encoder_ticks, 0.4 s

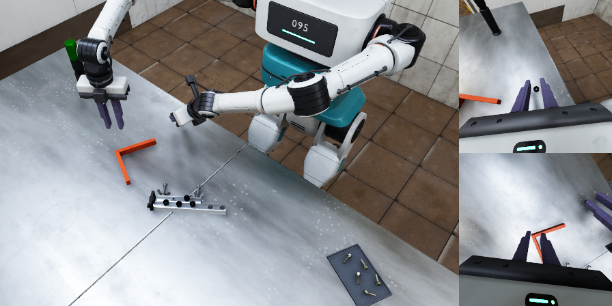R joints 105 51 -116 77 -77 79 -10, 534 -372 868, 0 0 -100, -55 83 0, 26. L joints 90 -16 -121 72 -41 21 -50, 343 -297 798, -17 -69 -70, -97 23 0, 26. Torso joints 312. Base. Camera 1000 405 1723, -52 -38 -76, -60 80 1
3243,2625,728,2927,1168,2942,1930,26,3068,1870,671,2867,1577,2288,1484,26,312,0,0,2048

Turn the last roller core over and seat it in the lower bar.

3243,2625,728,2928,1168,2942,1930,26,3037,1868,666,2846,1569,2288,1466,26,312,0,0,2048
